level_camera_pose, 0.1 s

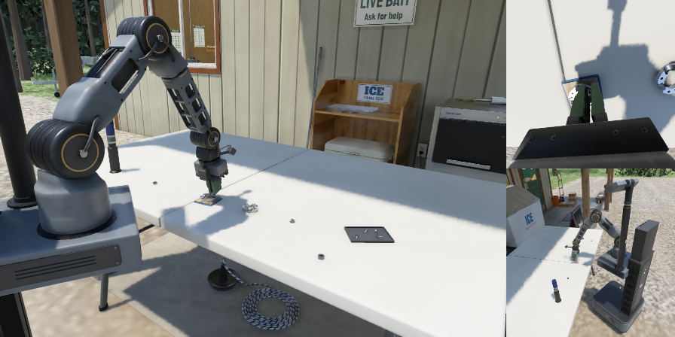R -126 431 1063, 11 98 19, 87 0 -50, 7. Base. Camera 475, 0 32 95, 100 0 0
R469608516511598519587500450007 B500500500

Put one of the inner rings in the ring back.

R469608515510598519588500452004
